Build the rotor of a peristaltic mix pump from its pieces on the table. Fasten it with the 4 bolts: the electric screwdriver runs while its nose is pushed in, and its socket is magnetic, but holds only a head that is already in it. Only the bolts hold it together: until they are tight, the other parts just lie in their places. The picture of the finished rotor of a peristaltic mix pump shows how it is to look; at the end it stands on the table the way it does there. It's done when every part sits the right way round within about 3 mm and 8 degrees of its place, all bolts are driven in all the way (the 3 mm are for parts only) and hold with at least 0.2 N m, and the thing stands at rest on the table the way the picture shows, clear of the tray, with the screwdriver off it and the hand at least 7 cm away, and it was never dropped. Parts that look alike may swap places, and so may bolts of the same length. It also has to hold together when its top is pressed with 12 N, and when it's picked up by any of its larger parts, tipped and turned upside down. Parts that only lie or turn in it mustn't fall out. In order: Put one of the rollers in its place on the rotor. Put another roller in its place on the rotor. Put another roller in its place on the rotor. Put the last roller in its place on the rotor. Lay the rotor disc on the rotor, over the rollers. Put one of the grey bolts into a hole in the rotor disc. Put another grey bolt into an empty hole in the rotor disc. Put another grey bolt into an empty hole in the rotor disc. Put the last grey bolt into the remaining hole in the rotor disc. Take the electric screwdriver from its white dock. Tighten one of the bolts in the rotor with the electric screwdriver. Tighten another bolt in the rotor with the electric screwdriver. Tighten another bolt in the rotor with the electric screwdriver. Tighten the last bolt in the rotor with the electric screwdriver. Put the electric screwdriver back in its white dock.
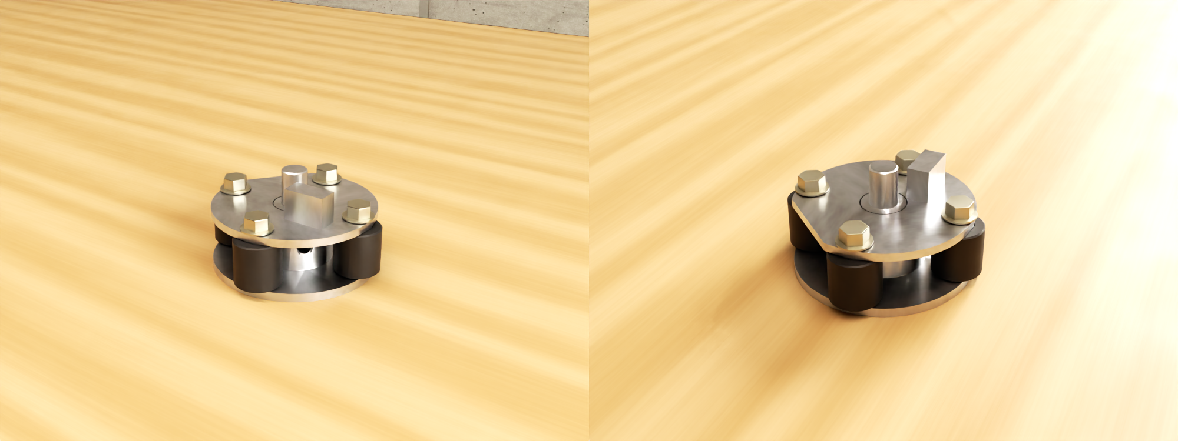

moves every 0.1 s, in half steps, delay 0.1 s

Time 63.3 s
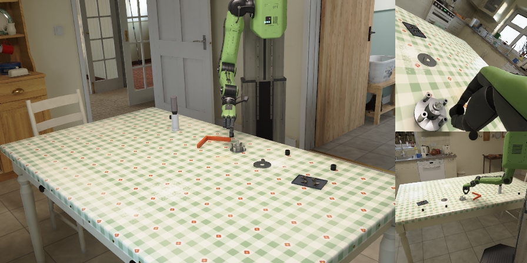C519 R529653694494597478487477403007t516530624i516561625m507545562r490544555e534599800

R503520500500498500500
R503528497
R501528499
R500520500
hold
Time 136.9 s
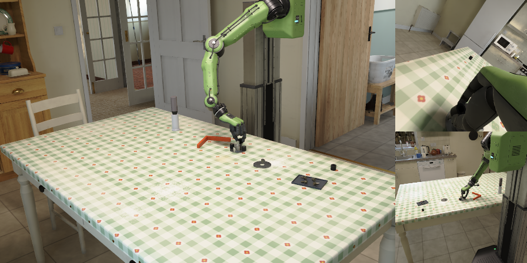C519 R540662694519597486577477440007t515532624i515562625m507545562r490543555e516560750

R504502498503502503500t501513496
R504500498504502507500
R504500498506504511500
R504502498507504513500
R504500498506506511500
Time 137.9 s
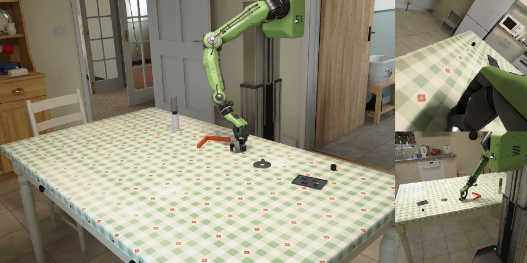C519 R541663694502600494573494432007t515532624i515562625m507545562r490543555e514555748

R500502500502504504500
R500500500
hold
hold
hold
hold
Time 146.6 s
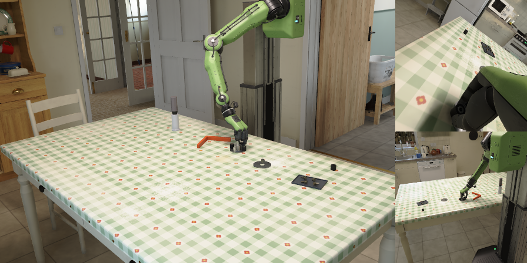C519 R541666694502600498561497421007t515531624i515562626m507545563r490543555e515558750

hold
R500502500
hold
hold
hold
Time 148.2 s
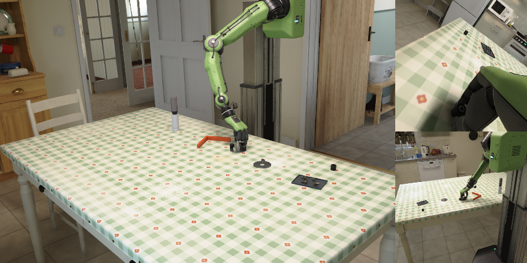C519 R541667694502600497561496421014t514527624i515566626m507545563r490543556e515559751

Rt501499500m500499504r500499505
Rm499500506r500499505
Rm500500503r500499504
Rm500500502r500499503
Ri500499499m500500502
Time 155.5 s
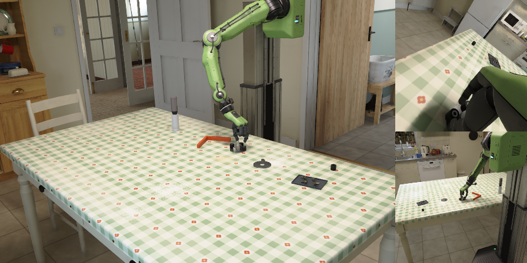C519 R541660694503600497574496433017t515525624i515569626m506544574r490540565e513551745

R536472462497490497500
R551476446493502496500
R565482435490512496500
R568486432489518495500i500501500
R571492435486522495500
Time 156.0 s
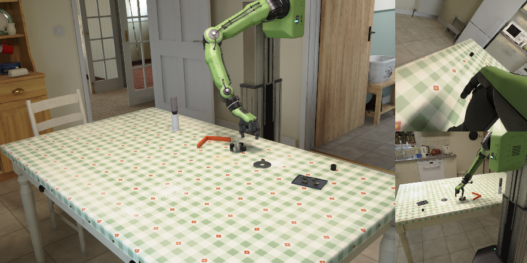C519 R552654683505600492577491437039t515510624i515584626m506544574r490540565e514549738

R572502439484528493500
R573508440484530493500
R576510440486530495500
R579508437489530495500
R580504436493530496500
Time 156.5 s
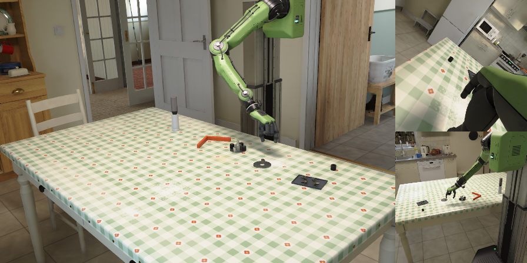C519 R573654664506597477556477420039t515509624i515584626m506544574r490540565e526570741

R579502437497530497500
R582500437500530497500
R583500438504528498500
R585500440508528500500
R582498443514528500500
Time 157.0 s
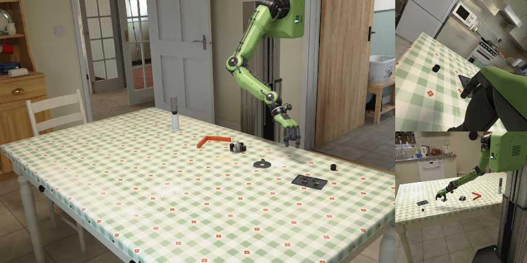C519 R595655648502597476531477408039t515509624i515584626m506544574r490540565e551586736

R583496444517526500500
R581492450520524500500
R577488457521522498500
R564486467520518497500
R546488478516514498500
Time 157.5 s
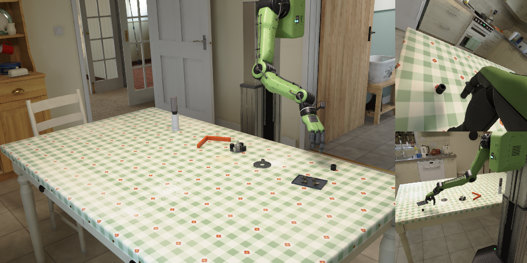C519 R615654636499600492510492401039t515509624i515584626m506544574r490540565e576589725

R525492488510508498500
R510496496
hold
R500498500500500500500
hold
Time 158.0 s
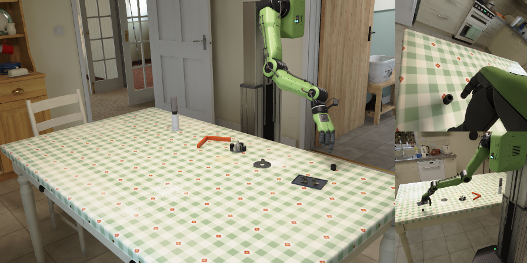C519 R622652633500600500503500400039t515509624i515584626m506544574r490540565e585586720

R500500500
hold
B502500499
R494500500 B512500494
R484500499499504501500 B526500487
R477504495 B535499482
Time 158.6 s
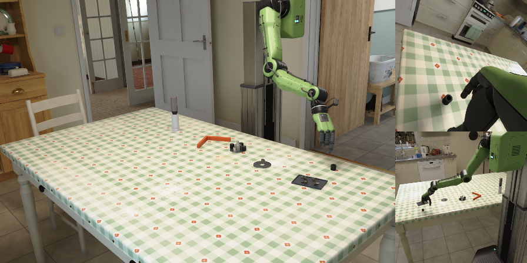C519 R622652632500600499503499400039t515509624i515584626m506544574r490540565e586586719

R481508493500504503500 B534499483
R494504497 B522500490
R513494504501498499500
R521490509500496497500
R517492508499496499500
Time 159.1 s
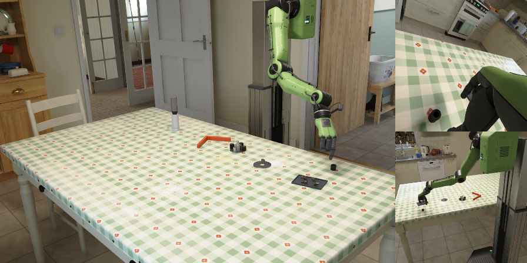C519 R621652621499600500496500400039t515509624i515584626m506544574r490540565e590586710

hold
R507504493
hold
R500498503500500500500
hold
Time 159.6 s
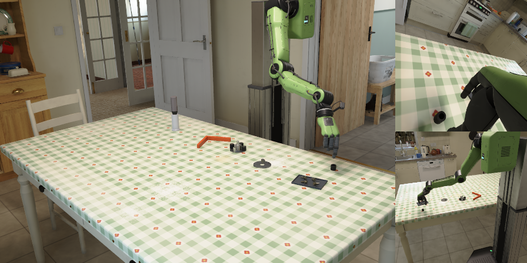C519 R623652621500600500498500400039t515509624i515584626m506544574r490540565e590586710

hold
hold
hold
hold
hold
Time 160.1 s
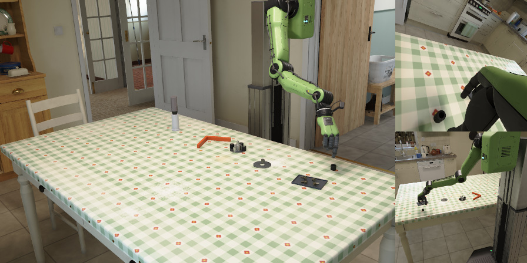C519 R623652621500600500498500400039t515509624i515584626m506544574r490540565e590586710

hold
hold
hold
hold
R501504501t500506500i500496500
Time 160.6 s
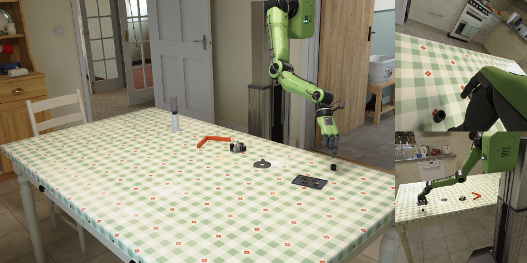C519 R623652622500600500498500400039t515509624i515584626m506544574r490540565e590586710

R507518498500496500500i500490500
R514532497500490500500i500495500
R515540495500490500500t500504500i500495500
R511542497500490500500
R507534498500492500500t500503501
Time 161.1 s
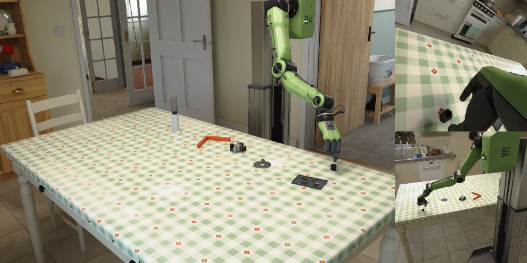C519 R625658621500600500503500400030t515516624i515577626m506544574r490540565e595585708

R503526500t500503500i500495499
R500522500500496500500t501511498i501487497m500500497r500500498
R500518500t500501500i500501500m499500500r500500501
R501516501500498500500m500500501r500500501
R501512501500498500500i499507501
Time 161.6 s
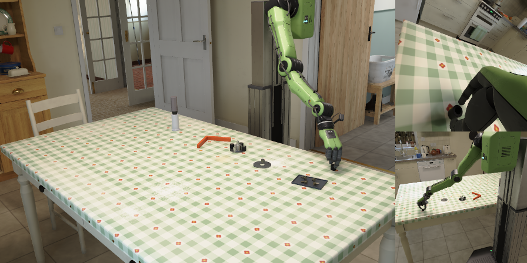C519 R626666621500600500508500400019t515522624i516570625m506544573r490540565e601581704

hold
hold
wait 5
Rt500502500
Rt500506500i500496500
R500500500
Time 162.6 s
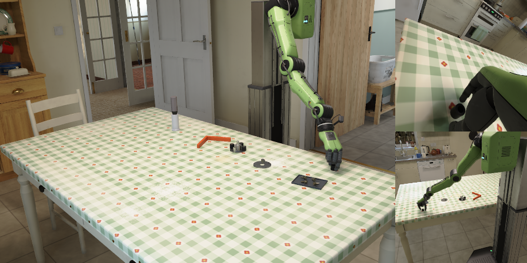C519 R626667621500600500509500400023t515521625i515574625m506544575r490540566e602581704

Rt500505500i500496500
R500500500t500505500i500496500
Rt500505500i500496500
Rt500505500i500496500
Rt500504500i500496500
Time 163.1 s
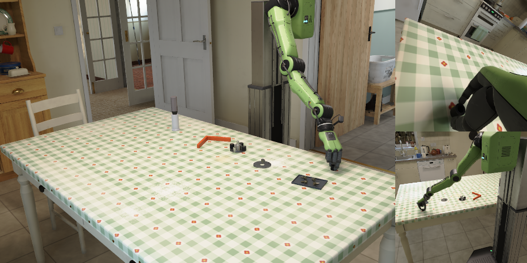C519 R626667621500600500509500400012t515528625i515568625m506544575r490540566e602581704

Rt500505500i500496500
Rt500505500i500496500
Rt500503499i500497499
Rt500508497i501492498m500500498r500500498
Rt501513495i502487496m500500497r500500497
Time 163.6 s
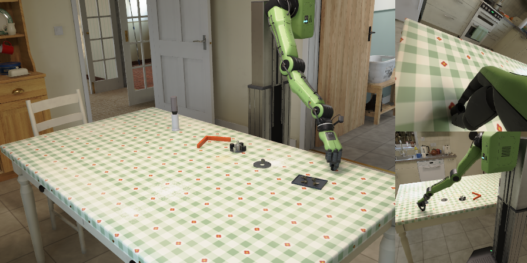C519 R626667621500600500509500400007t515532625i515565626m506544575r490540566e602581704

Rt501514495i502486496m500500497r500500497
Rm500500497r500500497
Ri502486496m500500497r500500497
Rm500500497r500500497
Rm500500497r500501497
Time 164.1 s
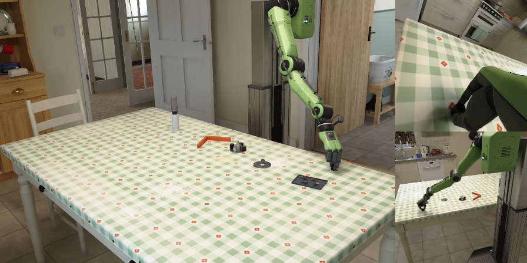C519 R626667621500600500509500400005t515534624i515564625m507544570r490540561e602581704

Rm500500497r500501497
Rm500500497
Rm500500497r500501498
Rm500500497
Rm500501498r500501499
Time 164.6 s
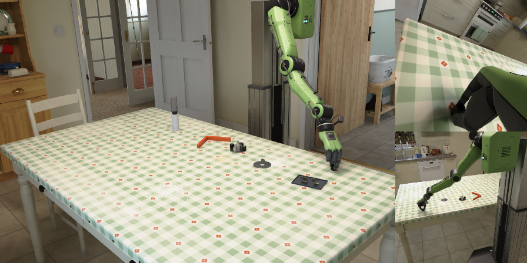C519 R626667621500600500509500400006t515534624i515564625m507544565r490542557e602581704

Rm500501498r500501499
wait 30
Ri502486495
hold
hold
Ri502486496
